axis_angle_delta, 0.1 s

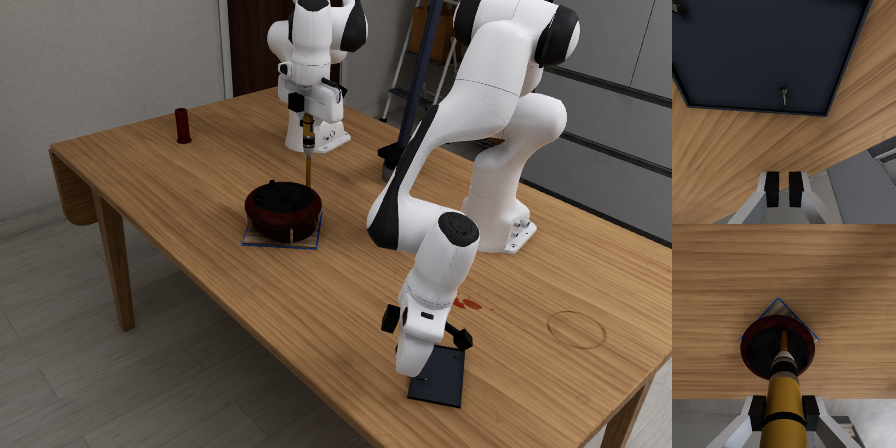R 360 19 272, 4 0 -100, 0 100 0, 29. L 582 557 71, 16 -18 -97, 76 65 0, 8. Camera 1236 1090 859, -57 -63 -53, -75 66 3

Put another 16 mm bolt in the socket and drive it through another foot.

right position: 0.2 0.2 -0.1; rotation: -0.10 0.99 -0.11 0.4; gripper: 0.0
left gripper: 0.9
